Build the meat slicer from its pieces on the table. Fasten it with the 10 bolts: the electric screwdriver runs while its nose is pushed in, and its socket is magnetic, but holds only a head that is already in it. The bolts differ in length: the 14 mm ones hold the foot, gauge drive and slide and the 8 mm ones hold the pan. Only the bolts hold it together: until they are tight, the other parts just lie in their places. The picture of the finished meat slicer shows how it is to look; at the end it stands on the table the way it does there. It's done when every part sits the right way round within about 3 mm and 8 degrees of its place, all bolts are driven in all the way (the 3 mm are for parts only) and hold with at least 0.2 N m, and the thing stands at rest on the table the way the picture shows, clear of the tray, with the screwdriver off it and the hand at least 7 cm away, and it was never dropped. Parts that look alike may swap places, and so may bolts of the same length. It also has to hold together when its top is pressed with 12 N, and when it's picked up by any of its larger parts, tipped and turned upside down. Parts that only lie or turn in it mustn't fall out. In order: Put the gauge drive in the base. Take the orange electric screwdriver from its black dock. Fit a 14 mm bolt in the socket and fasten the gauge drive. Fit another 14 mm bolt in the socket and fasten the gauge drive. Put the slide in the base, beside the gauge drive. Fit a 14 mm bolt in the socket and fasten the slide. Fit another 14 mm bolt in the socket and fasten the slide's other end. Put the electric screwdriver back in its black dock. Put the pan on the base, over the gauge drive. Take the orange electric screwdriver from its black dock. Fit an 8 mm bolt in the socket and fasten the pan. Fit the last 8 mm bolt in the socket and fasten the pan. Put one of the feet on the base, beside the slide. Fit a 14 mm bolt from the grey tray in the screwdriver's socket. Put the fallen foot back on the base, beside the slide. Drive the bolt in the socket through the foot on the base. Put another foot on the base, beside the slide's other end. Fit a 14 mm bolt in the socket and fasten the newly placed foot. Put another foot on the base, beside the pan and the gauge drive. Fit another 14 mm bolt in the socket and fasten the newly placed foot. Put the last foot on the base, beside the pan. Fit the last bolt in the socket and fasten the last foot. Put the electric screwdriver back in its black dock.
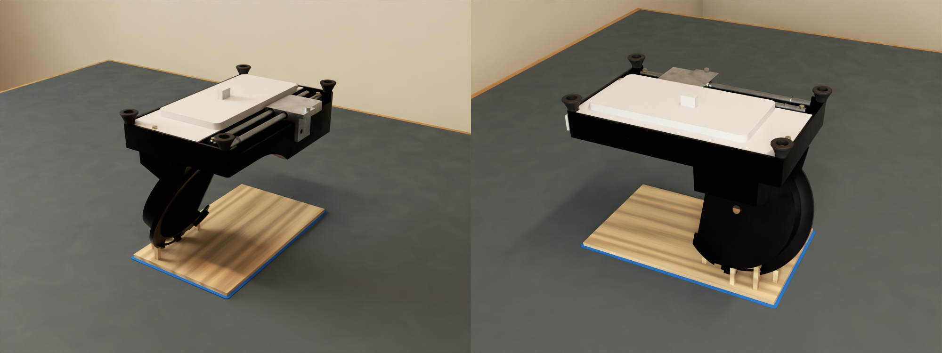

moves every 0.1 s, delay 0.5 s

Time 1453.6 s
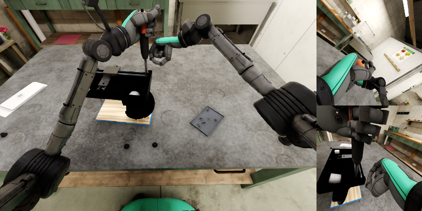C550 R497578368457587474425481563000t518541606i519551607m507544565r490542557l479541552e571558292 L506534362598495517517506402000t536435602i520464570m505465569r491469564l478468559e429589269

Lm501490486
L499505502
hold
L499505501
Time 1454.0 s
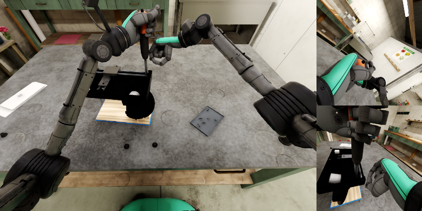C550 R497578368457587474425481563000t518541606i519551607m507544565r490542557l479541552e571558292 L506534361598495517517506402000t536435602i520464570m505465569r491469564l478468559e429589269

L499505501
hold
Lm500491486
L499505501
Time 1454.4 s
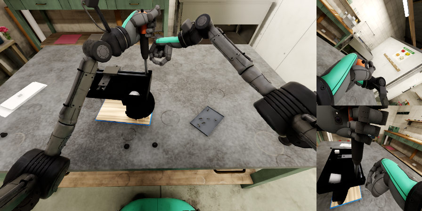C550 R497578368457587474425481563000t518541606i519551607m507544565r490542557l479541552e571558292 L506534362598495517517506402000t536435602i520464570m506465569r491469564l478468559e429589269

hold
hold
L499505501t497495497r498490490
Li502493485m499491486
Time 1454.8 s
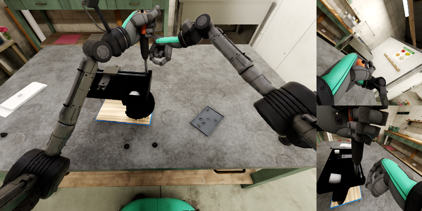C550 R497578368457587474425481563000t518541606i519551607m507544565r490542557l479541552e571558292 L506534362598495517517506402000t536435602i520464570m506465569r491469564l478468559e429589269

hold
L499505502
Lr500490490
hold
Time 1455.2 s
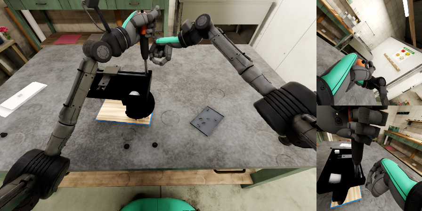C550 R497578368457587474425481563000t518541606i519551607m507544565r490542557l479541552e571558292 L505535361598495517517506402000t536435602i520464570m506465569r491469564l478468559e429589269

hold
Le531513490
Lt498495497r500490490
hold
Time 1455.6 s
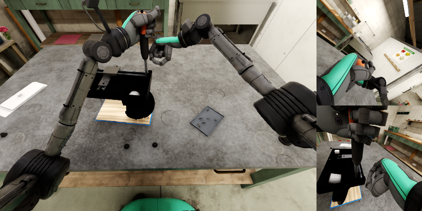C550 R497578368457587474425481563000t518541606i519551607m507544565r490542557l479541552e571558292 L505535362598495517518506402000t536435602i520464570m505465570r490468564l478468559e429589269

Lr501490490
Lm500490486
L499505501
hold
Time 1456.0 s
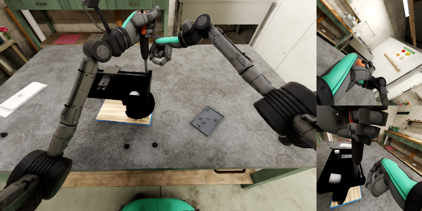C550 R497578368457587474425482563000t518541606i519551607m507544565r490542557l479541552e571558292 L506535362598495517517506402000t536435602i520464570m505465569r490469564l478468559e434591268

hold
hold
Li501493485
L499504502r499490490e496501498
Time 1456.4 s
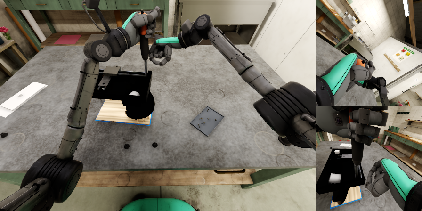C550 R497578368457587474425481563000t518541606i519551607m507544565r490542557l479541552e571558292 L505535362598495517517506402000t536435602i520464570m505465569r491469564l478468559e437592267

L499502502e493499500
L499498501e492498502
L499492501l499490489e492496504
L499485500e490492508
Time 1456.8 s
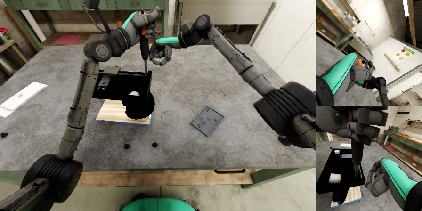C550 R497578368457587474425481563000t518541606i519551607m507544565r490542557l479541552e571558292 L506535362598495517517506402000t536435602i520464570m505465569r491469564l478468559e437592267

L499477499e488488511
L500477498
L500483499m501491486
L500490500
